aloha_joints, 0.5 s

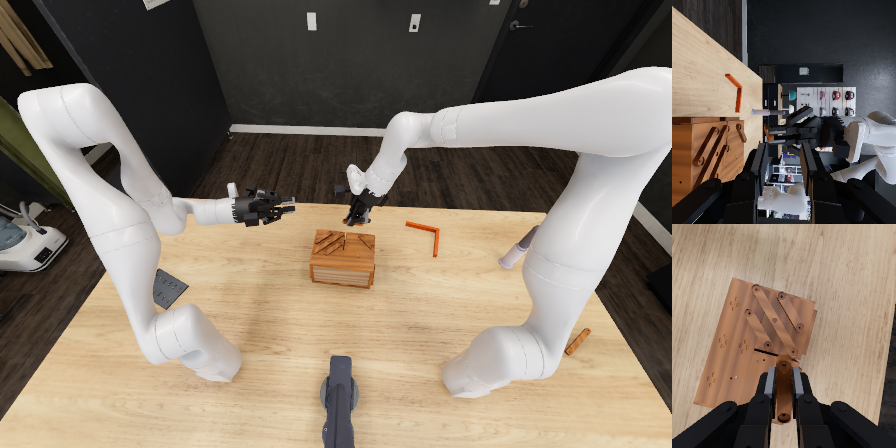R joints 4 23 -34 99 -6 49 71, 421 -15 1002, -1 37 -93, 98 19 7, 13. L joints -28 41 -1 130 -78 86 81, 435 181 1030, 27 -96 -8, 0 -8 100, 31. Camera -83 4 1581, 64 4 -77, 6 -100 0
[-0.486, 0.709, -0.022, 2.263, -1.360, 1.507, 1.422, 0.36, 0.074, 0.407, -0.598, 1.724, -0.112, 0.862, 1.237, 0.15]

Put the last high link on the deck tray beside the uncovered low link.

[-0.486, 0.708, -0.022, 2.264, -1.361, 1.507, 1.422, 0.36, 0.090, 0.434, -0.688, 1.717, 0.077, 0.908, 1.584, 0.00]
